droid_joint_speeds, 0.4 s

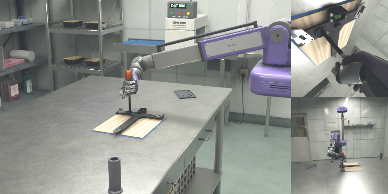R joints 6 74 233 65 -93 146, 750 142 133, 51 84 -17, -81 41 -42, 0, tips 36 65 101, 19 31 74, 5 29 74, -9 25 70, -21 27 69. Torso joints 684. Base. Camera -70 1789 652, 37 -89 -28, -92 -38 -1

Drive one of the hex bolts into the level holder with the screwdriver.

[0.00, 0.00, 0.000, 0.00, 0.00, 0.00, 1.00, 0.000, 0.000, 0.000, -0.001, 0.003, -0.002, 0.003, 0.000, 0.000, 0.003, 0.000, 0.000, 0.000, 0.000, 0.000, 0.000, 0.000, 0.000, 0.000]
